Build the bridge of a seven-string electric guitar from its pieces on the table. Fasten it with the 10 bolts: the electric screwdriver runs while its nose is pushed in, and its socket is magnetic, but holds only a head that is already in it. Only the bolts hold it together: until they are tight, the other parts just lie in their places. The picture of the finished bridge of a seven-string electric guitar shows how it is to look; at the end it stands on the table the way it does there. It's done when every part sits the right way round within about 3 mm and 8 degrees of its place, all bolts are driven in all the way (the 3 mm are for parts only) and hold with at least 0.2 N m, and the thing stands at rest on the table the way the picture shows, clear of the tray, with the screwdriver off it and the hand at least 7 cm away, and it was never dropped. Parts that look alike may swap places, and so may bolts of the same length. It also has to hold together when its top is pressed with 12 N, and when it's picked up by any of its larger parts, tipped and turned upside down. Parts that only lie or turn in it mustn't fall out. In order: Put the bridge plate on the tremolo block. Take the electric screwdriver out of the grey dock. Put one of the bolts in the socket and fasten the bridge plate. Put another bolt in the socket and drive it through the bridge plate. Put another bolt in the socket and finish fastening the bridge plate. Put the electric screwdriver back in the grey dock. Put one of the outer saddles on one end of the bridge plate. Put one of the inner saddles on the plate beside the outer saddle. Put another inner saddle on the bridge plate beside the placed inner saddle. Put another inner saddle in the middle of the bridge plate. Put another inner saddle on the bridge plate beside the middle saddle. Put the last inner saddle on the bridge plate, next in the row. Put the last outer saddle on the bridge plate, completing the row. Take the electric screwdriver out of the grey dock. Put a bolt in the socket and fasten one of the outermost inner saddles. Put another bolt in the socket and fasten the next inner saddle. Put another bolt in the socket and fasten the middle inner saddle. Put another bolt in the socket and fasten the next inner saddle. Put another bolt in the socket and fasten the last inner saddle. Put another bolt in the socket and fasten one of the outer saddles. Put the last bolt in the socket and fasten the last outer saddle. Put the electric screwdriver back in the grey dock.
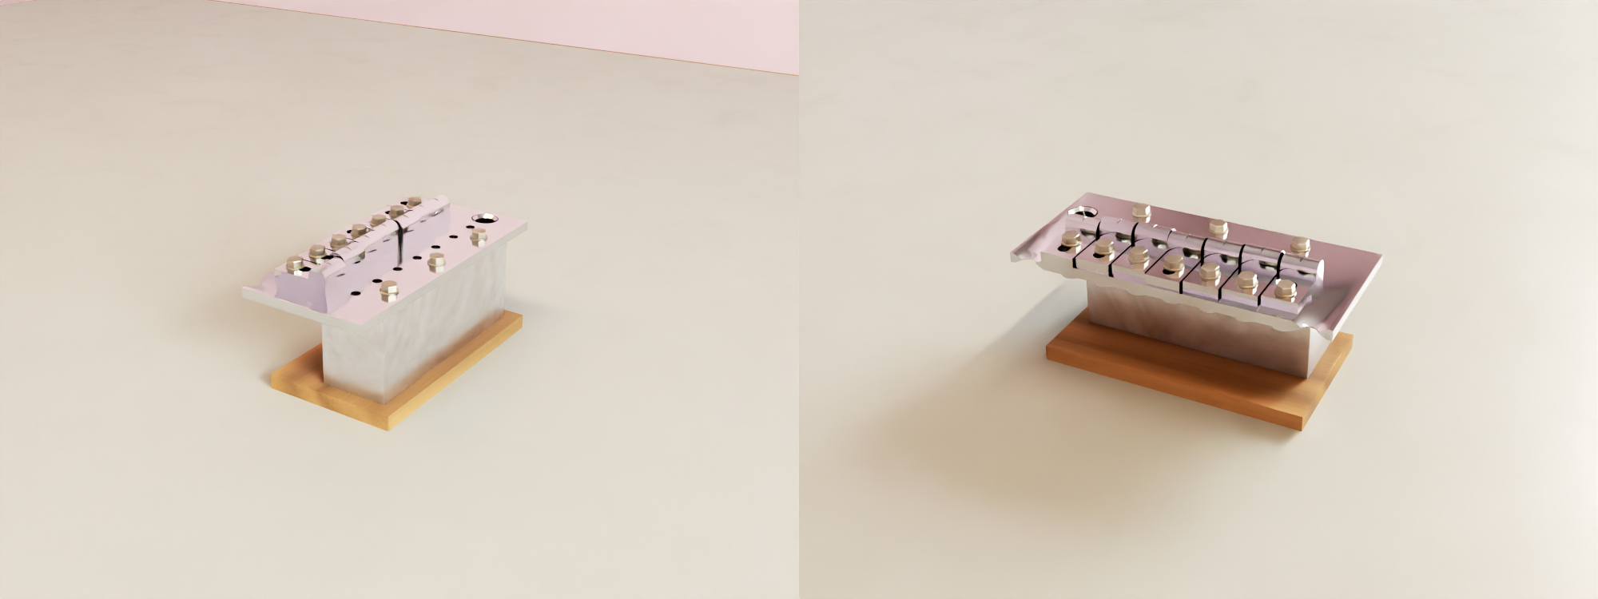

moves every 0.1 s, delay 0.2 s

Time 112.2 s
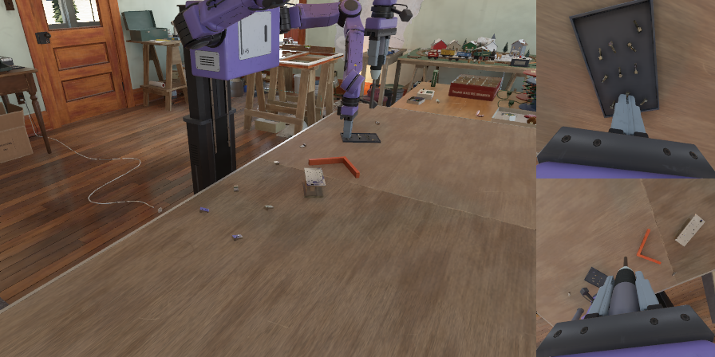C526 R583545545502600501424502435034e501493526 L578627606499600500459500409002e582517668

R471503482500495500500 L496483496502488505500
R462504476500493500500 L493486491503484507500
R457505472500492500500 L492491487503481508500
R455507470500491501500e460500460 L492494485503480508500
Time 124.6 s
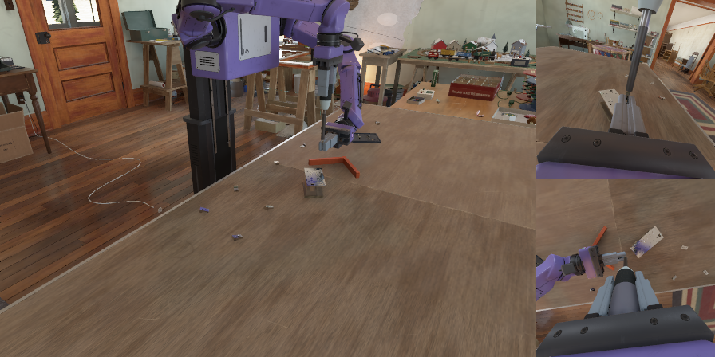C526 R541561515502600501446502416034e461499491 L541604517445512418417498556002e571547628

R500504500
R500505500
R499505500 L499498500500500500509
R499504501
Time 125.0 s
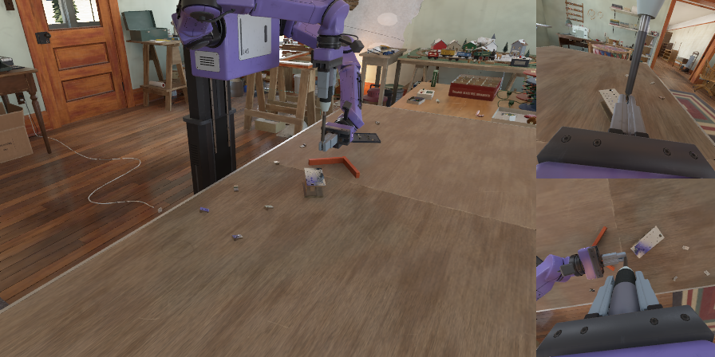C526 R541562515502600501446502416034e462499491 L541604517445513418417498556003e571547628

R499503501
hold
hold
R500499500
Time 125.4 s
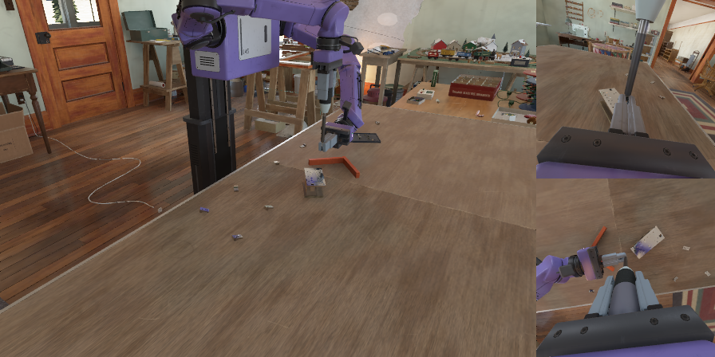C526 R541563515501600500446501416034e462499491 L541604517445513418417498556003e571546628

R500496501
R500496501
hold
R500498501
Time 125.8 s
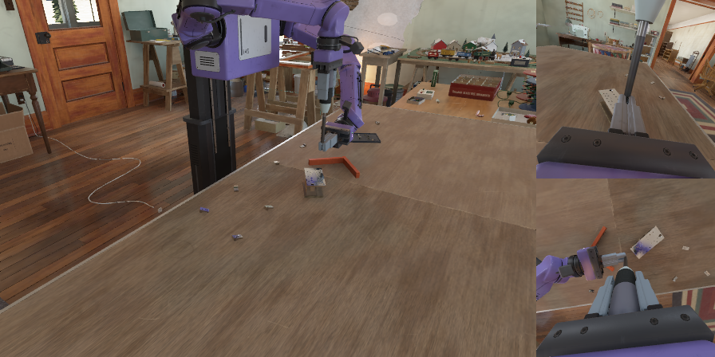C526 R541563515501600501446501416034e462499491 L541603517445513418417498556003e571546628

hold
hold
hold
hold
hold
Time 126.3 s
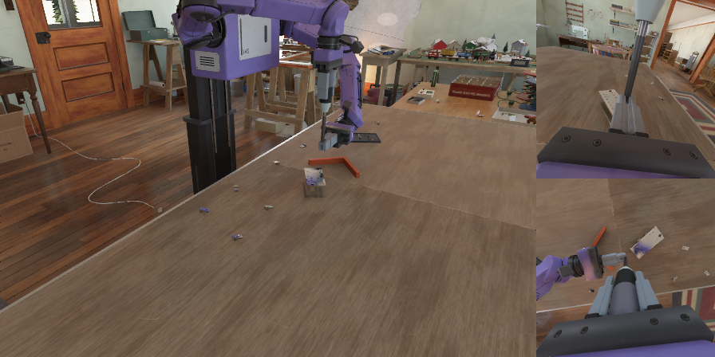C526 R541563515501600500446501416034e462499491 L541603517445512418417498556003e571547628

hold
hold
hold
hold
